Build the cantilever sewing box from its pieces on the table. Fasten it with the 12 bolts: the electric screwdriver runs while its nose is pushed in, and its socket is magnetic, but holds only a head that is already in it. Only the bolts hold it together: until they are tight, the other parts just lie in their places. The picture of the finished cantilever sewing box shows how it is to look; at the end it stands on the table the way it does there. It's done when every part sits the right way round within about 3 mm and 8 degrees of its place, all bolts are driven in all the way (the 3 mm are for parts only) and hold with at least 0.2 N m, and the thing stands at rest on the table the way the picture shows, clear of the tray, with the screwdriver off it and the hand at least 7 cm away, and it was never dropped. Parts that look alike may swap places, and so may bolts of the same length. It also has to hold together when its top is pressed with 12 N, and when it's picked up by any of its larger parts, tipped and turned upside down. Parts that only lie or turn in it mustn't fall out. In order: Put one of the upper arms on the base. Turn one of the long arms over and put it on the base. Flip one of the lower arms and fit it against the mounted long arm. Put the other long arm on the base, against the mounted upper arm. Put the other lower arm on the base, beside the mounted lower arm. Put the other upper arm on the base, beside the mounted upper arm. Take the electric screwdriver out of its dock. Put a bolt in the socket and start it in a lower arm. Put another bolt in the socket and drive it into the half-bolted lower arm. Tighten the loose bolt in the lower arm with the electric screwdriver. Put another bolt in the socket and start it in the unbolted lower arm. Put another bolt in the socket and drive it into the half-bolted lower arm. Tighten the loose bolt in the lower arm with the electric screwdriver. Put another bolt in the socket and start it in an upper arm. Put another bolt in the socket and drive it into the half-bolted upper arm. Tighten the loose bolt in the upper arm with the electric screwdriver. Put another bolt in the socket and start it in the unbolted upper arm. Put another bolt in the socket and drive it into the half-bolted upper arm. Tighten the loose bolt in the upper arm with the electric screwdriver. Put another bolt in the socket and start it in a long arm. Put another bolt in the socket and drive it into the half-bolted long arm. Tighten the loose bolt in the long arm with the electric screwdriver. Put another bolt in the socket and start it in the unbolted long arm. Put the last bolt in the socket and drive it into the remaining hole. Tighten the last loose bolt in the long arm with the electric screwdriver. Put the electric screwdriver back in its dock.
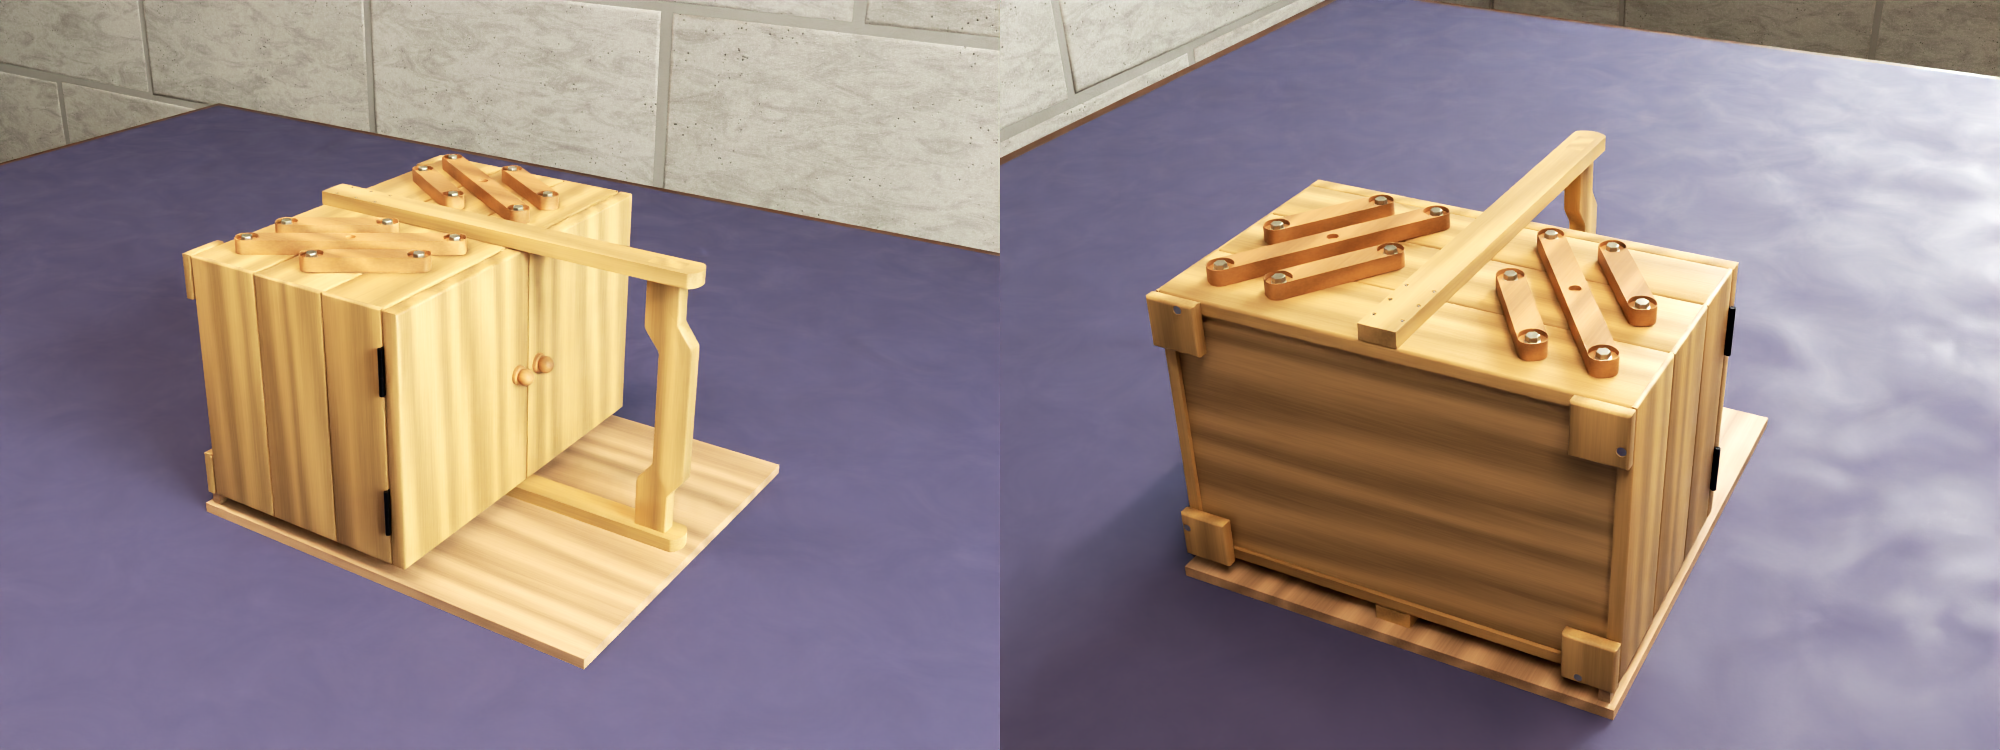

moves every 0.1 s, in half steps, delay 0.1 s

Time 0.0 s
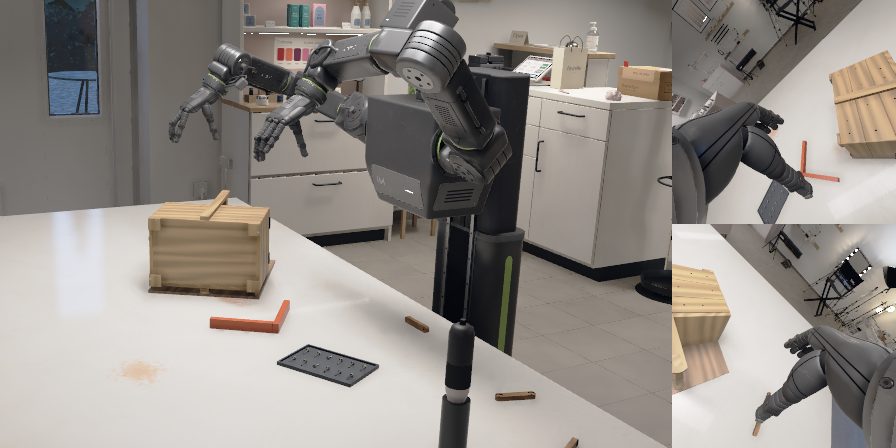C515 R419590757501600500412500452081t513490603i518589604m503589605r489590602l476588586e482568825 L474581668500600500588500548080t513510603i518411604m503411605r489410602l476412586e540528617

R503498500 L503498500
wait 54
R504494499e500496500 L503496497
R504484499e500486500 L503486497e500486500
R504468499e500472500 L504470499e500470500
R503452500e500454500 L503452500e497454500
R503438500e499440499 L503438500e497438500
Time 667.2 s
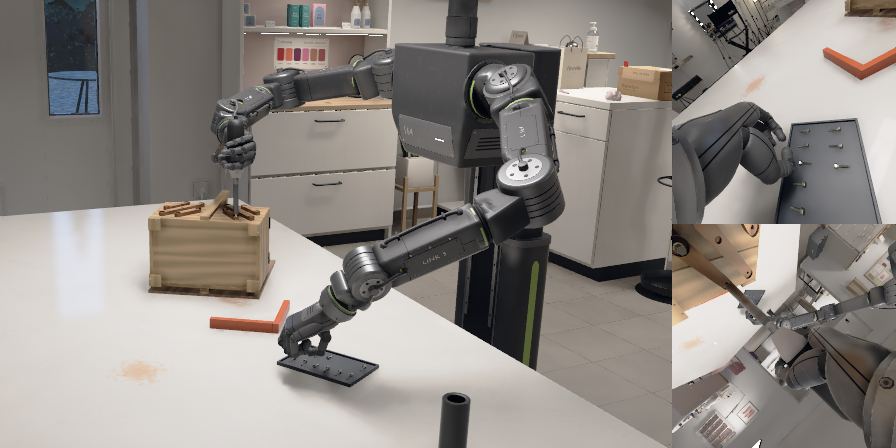C515 R446588673460515410590522463000t514541601i517546604m505529598r489539603l477539590e469563789 L491653590500598522600500501003t515472590i515449591m506463562r491466555l482467550e580577588

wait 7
Rm500500501
Rl500499500
Rm500499500
Rm500499499
hold
R503502500
R503504500
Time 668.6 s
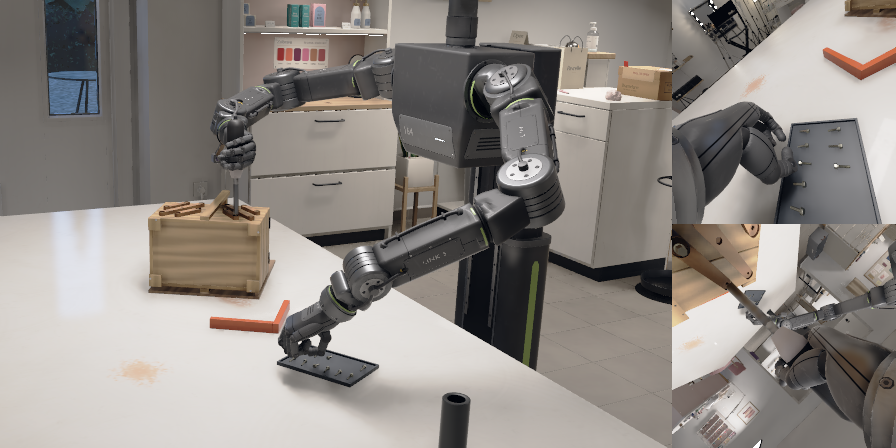C515 R446588673460515410590522463000t514541601i517546604m505530599r489539603l476539591e469563789 L491653590500598522600500501003t515472590i515449591m506463562r491466555l482467550e580577588

R501506501
R501508501
hold
hold
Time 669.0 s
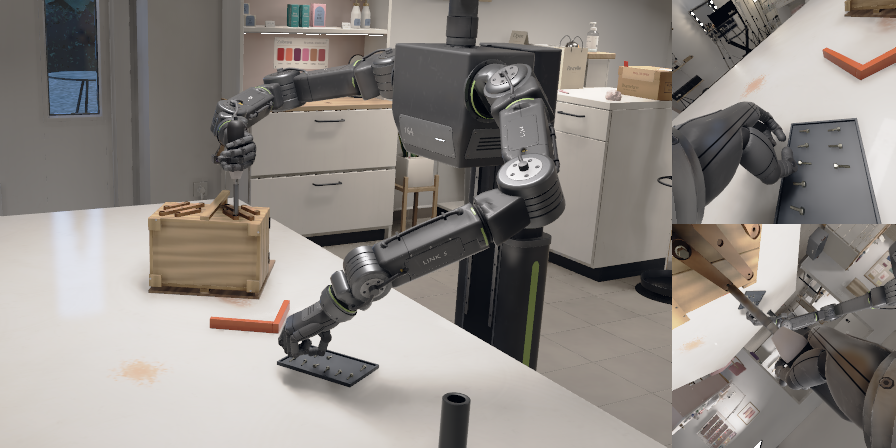C515 R446589673460515410591522464000t513541601i517546604m504530599r489539603l476539591e469564789 L491653590500598522600500501003t515472590i515449591m506463562r491466555l482467550e580577588

hold
hold
R501504501
hold
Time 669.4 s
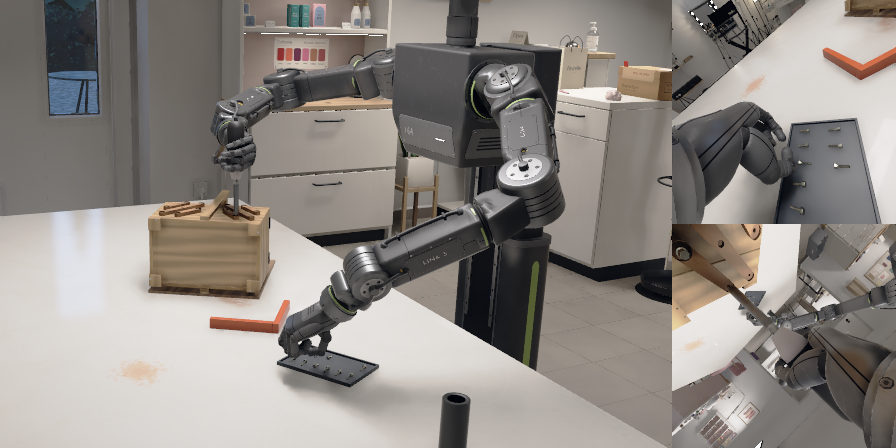C515 R446589673460516410591522464000t513541601i517546604m504530599r489539603l476539591e469564789 L491653590500598522600500501003t515472590i515449591m506463562r491466555l482467550e580577588

hold
hold
R501504501
hold
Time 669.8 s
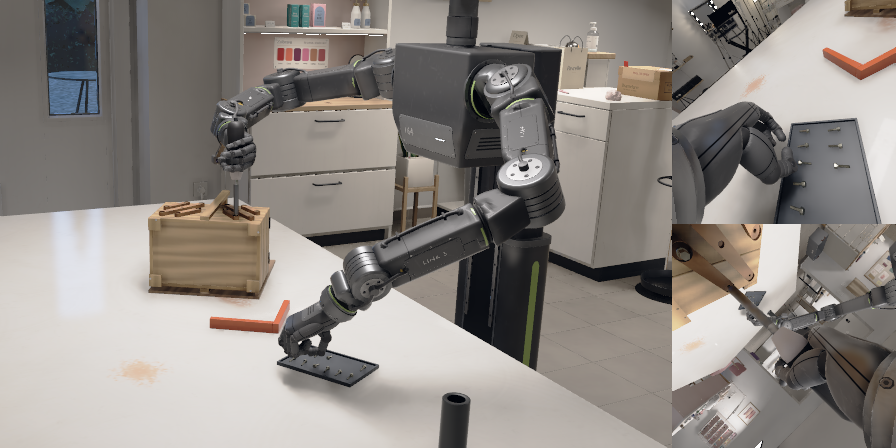C515 R446589673460516410591522464000t513541601i517546604m504530599r489539603l476539591e469564789 L491653590500598522600500501003t515472590i515449591m506463562r491466555l482467550e580577588

hold
hold
R501504501l501498499
hold
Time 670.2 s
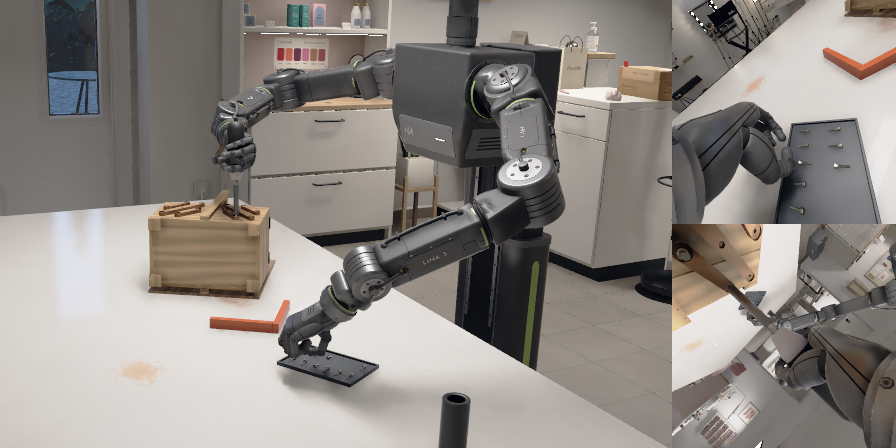C515 R446589673460516410591522464000t513541601i517546604m504530599r489539603l476539591e469564789 L491653590500598522600500501003t515472590i515449591m506463562r491466555l482467550e580577588

hold
hold
hold
R501504501
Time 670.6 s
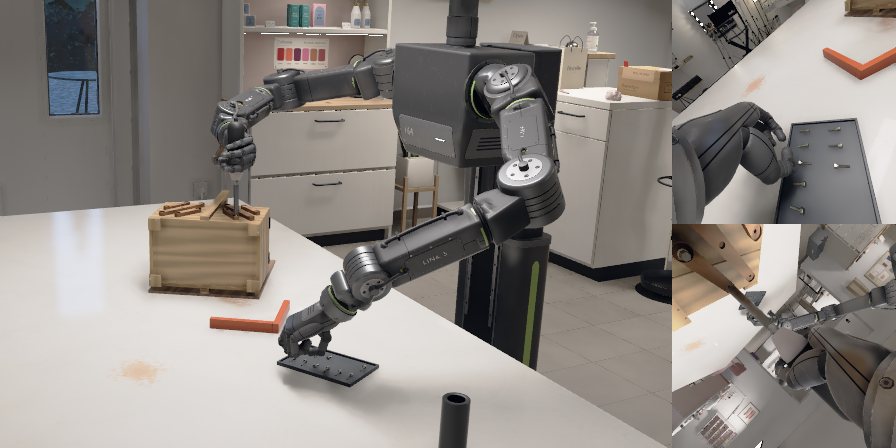C515 R446589673460516410591522464000t513541601i517546604m504530599r489539603l477538590e469564789 L491653590500598522600500501003t515472590i515449591m506463562r491466555l482467550e580577588

hold
hold
hold
hold
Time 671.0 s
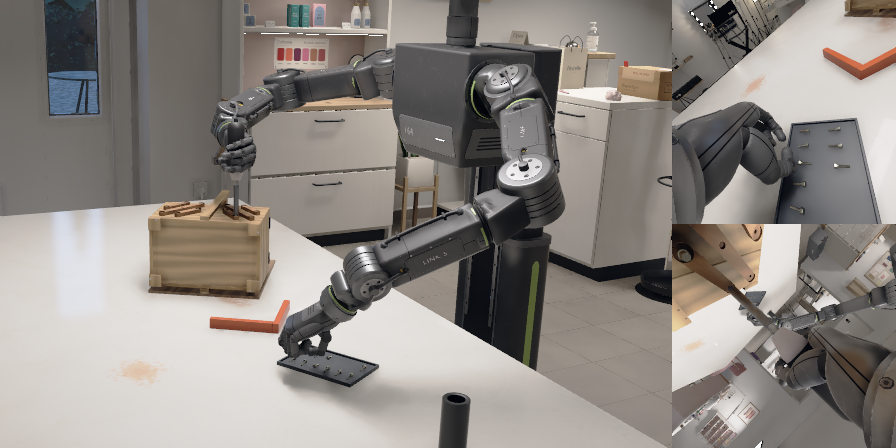C515 R446589673460516410591522464000t513541601i517546604m504530599r489539603l477538590e469564789 L491653590500598522600500501003t515472590i515449591m506463562r491466555l482467550e580577588

hold
hold
R501504501
hold
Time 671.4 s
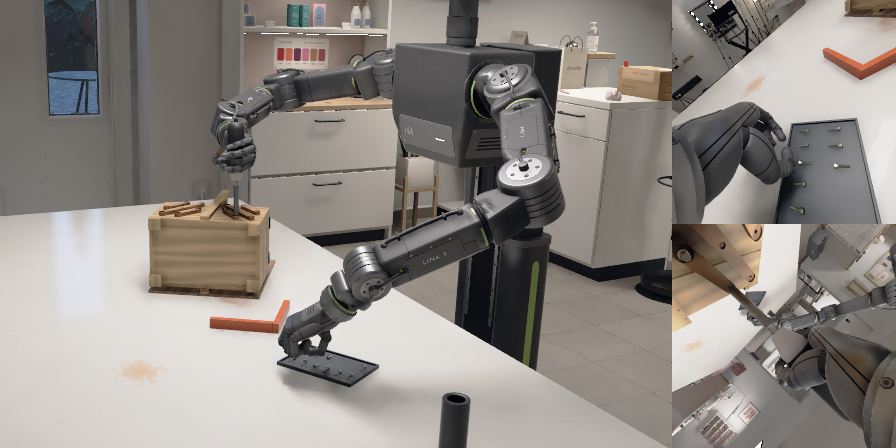C515 R446589673460516410591522464000t513541601i517546604m504530599r489539603l477538590e469564789 L491653590500598522600500501003t515472590i515449591m506463562r491466555l482467550e580577588

hold
hold
hold
hold
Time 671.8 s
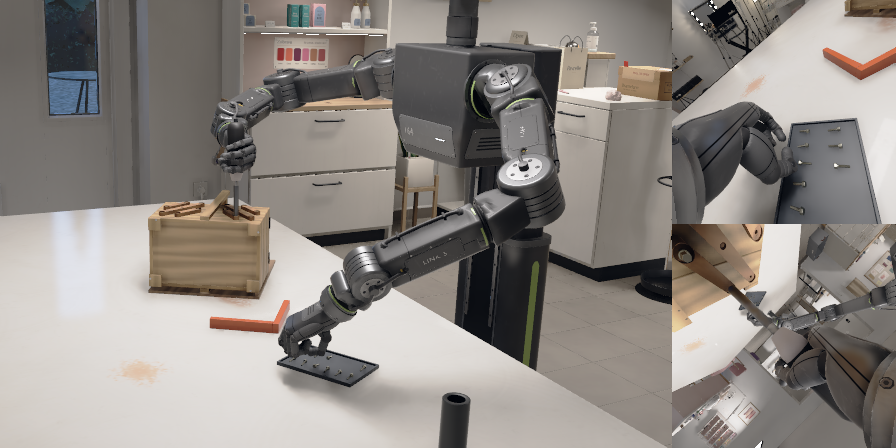C515 R446589673460516410591522464000t513541601i517546604m504530599r489539603l477538590e469564789 L491653590500598522600500501003t515472590i515449591m506463562r491466555l482467550e580577588

hold
R501504501
hold
hold
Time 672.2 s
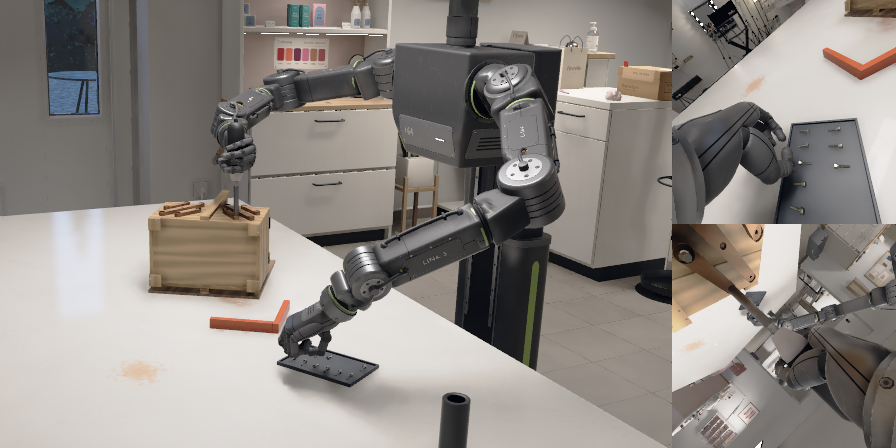C515 R446589673460516410591522464000t513541601i517546604m504530599r489539603l477538590e469564789 L491653590500598522600500501003t515472590i515449591m506463562r491466555l482467550e580577588

Rt505516493
R501504501
Rt505516492i500482490
hold
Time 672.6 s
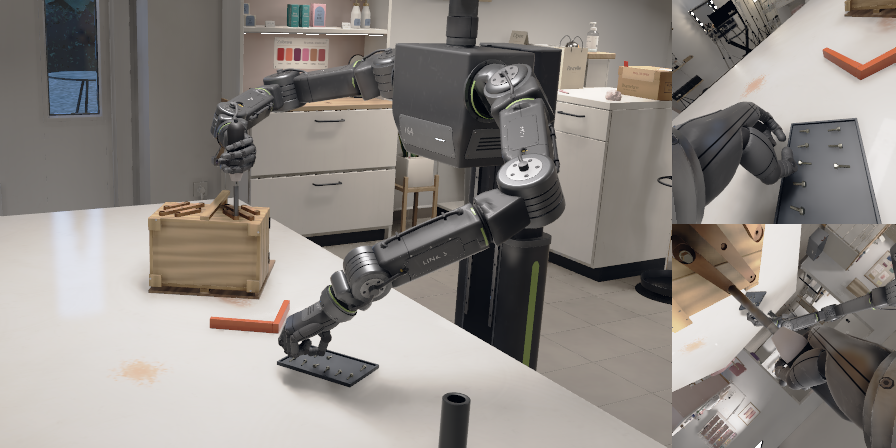C515 R446590673460516410591522464000t513540602i517546604m504530599r489539603l477539590e469564789 L491653590500598522600500501003t515472590i515449591m506463562r491466555l482467550e580577588

hold
hold
R501504501i500482491l500499500
hold
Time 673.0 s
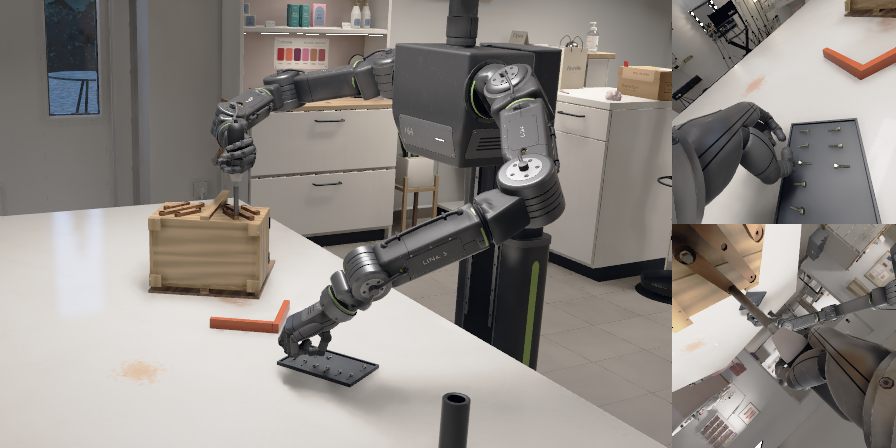C515 R446590673460516410591522464000t513540601i517546604m504530599r489539603l477539591e469564789 L491653590500598522600500501003t515472590i515449591m506463562r491466555l482467550e580577588

hold
hold
hold
R501504501
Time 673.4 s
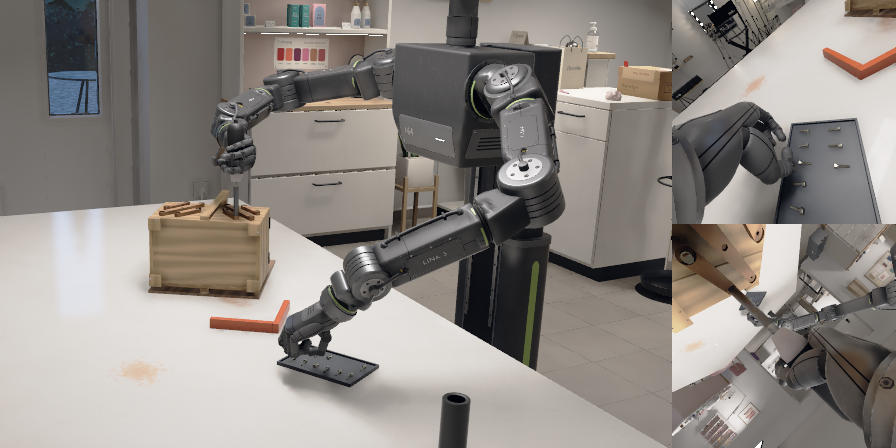C515 R446590673460516410591522464000t513541601i517546604m504530599r489539603l476539591e469564789 L491653590500598522600500501003t515472590i515449591m506463562r491466555l482467550e580577588

hold
hold
hold
hold
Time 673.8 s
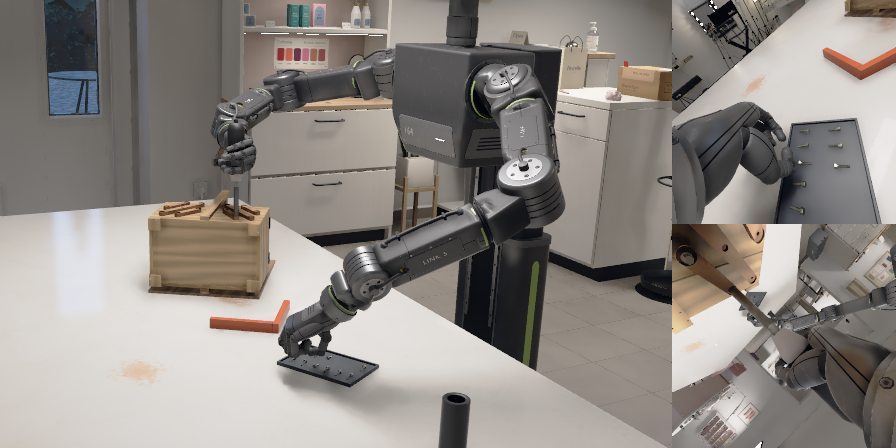C515 R446590673460516410591522464000t513541601i517546604m504530599r489539603l476539591e469564789 L491653590500598522600500501003t515472590i515449591m506463562r491466555l482467550e580577588

hold
hold
Rl501499499
hold
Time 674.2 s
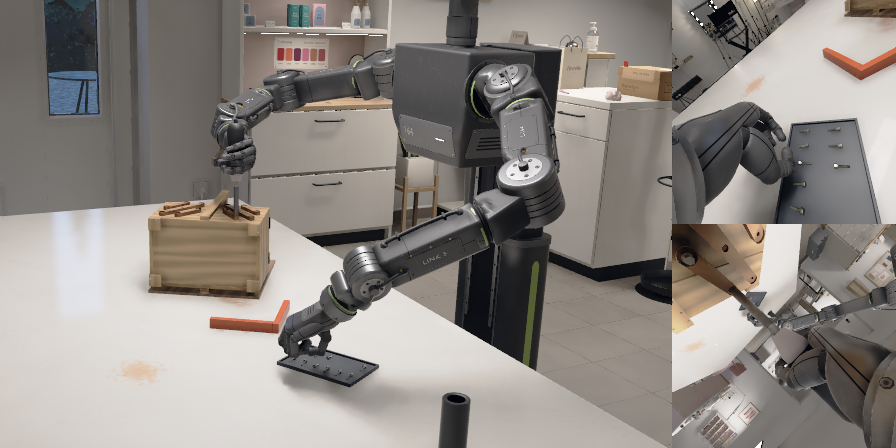C515 R446590673460516410591522464000t513541601i517546604m504530599r489539603l477539591e469564789 L491653590500598522600500501003t515472590i515449591m506463562r491466555l482467550e580577588

hold
hold
R501500501
R501498501
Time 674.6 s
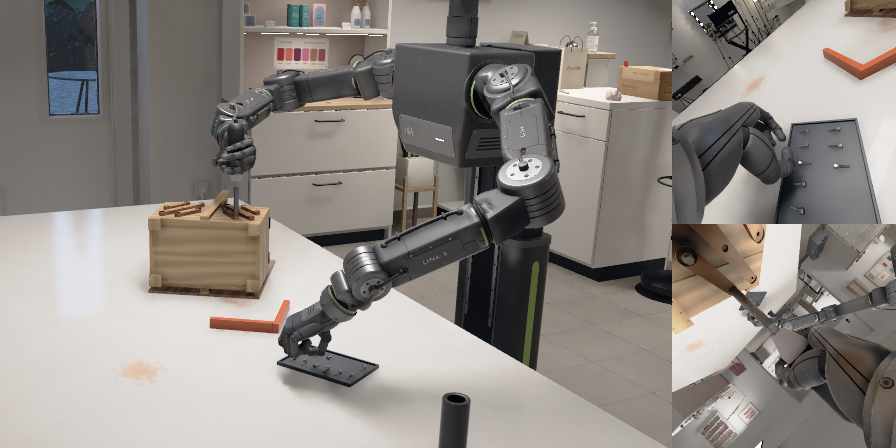C515 R446590673460516410591522464000t513541601i517546604m504530599r489539603l477539590e469564789 L491653590500598522600500501003t515472590i515449591m506463562r491466555l482467550e580577588

R501496501
R501496501
hold
hold
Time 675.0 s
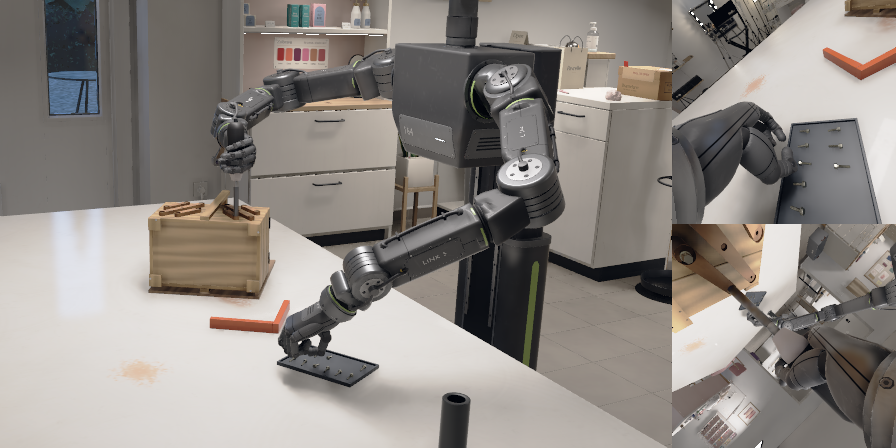C515 R446590673460516410591522464000t514541601i517546604m504530599r489539603l477539590e469564789 L491653590500597522600500501003t515472590i515449591m506463562r491466555l482467550e580577588

hold
hold
Rl499500500
hold
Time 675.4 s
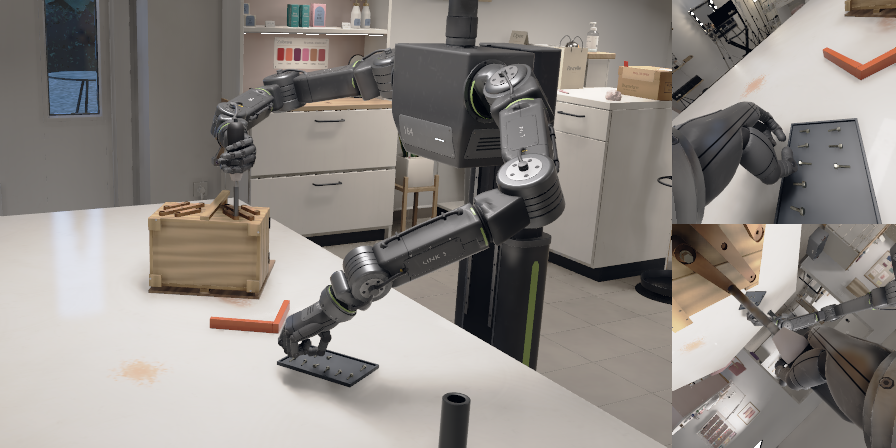C515 R446590673460515410591522463000t514541601i517546604m504530599r489539603l477539590e469564789 L491653590500598522600500501003t515472590i515449591m506463562r491466555l482467550e580577588

hold
R501502501
R501504501
R501506501
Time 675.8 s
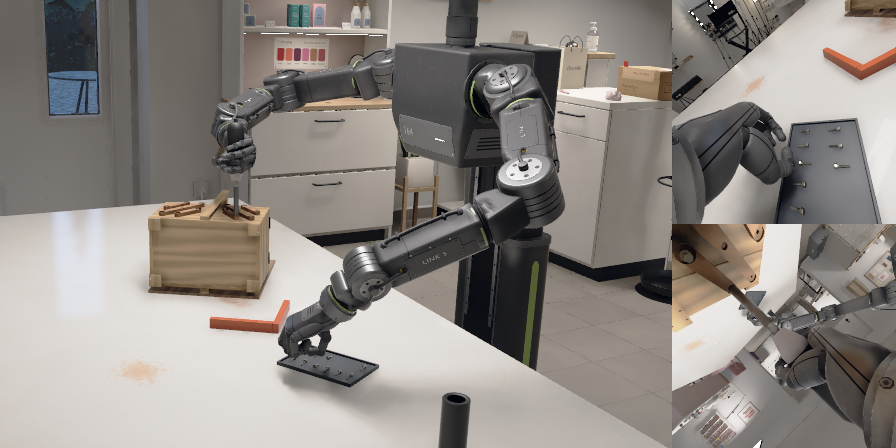C515 R446590673460515410590522463000t514541601i517546604m504530599r489539603l476539590e469564789 L491653590500598522600500501003t515472590i515449591m506463562r491466555l482467550e580577588

R501508501l500499500
hold
hold
hold
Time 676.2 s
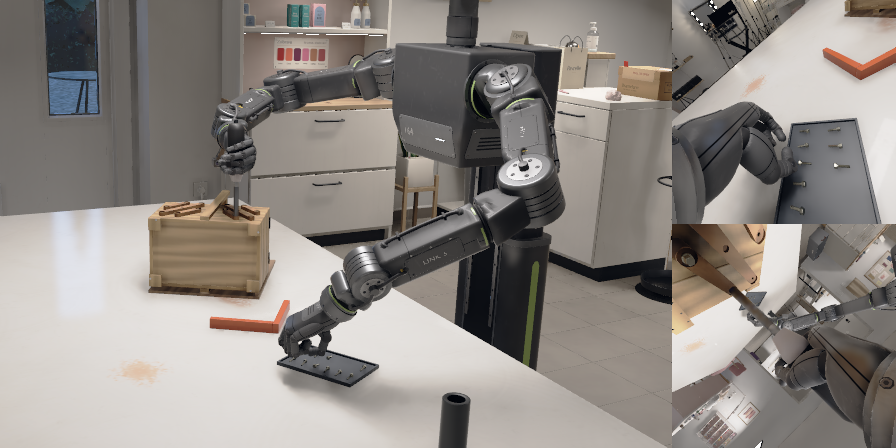C515 R446590673460516410591522464000t513540601i517546604m504530599r489539603l477539591e469564789 L491653590500597522600500501003t515472590i515449591m506463562r491466555l482467550e580577588

hold
hold
hold
hold
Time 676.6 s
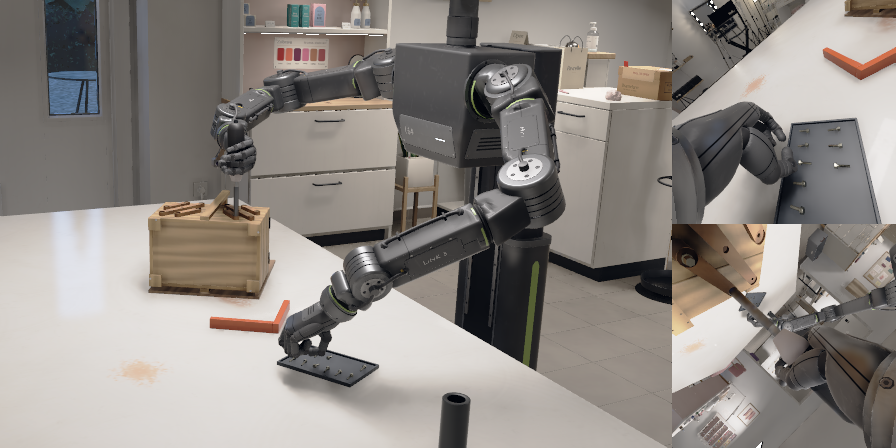C515 R446590673460516410591521464000t514540601i517546604m505530599r489539603l477539591e469565789 L491653590500597522600500501003t515472590i515449591m506463562r491466555l482467550e580577588

R500504500
hold
hold
hold
